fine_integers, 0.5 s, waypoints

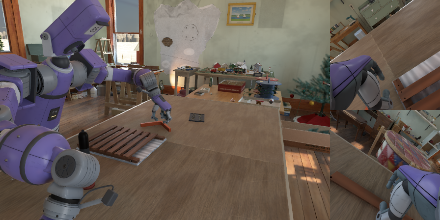R 607 -533 798, 0 0 -100, -4 -100 0, 22, tips 17 21 106, 17 73 107, 7 44 74, -10 40 66. L 464 255 842, -12 -3 -99, -99 3 12, 15, tips 17 -26 107, 17 -68 108, 6 -44 74, -10 -40 66. Base. Camera 905 -724 1237, -37 88 -29, 92 40 2
60712,-53309,79793,-31373,553,-17,2245,1654,2096,10631,1672,7319,10747,665,4363,7366,-987,4049,6565,46440,25486,84232,21158,-21795,-978,1491,1708,-2582,10663,1748,-6782,10788,642,-4363,7386,-1026,-3979,6572,0,0,0

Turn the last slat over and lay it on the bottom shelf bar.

60918,-53194,79020,-31401,499,-57,2219,1649,2092,10630,1628,7339,10736,666,4368,7298,-987,4031,6532,46405,25484,84205,21079,-21869,-989,1493,1701,-2556,10679,1750,-6787,10785,645,-4365,7307,-1026,-4074,6486,-11,-49,-8
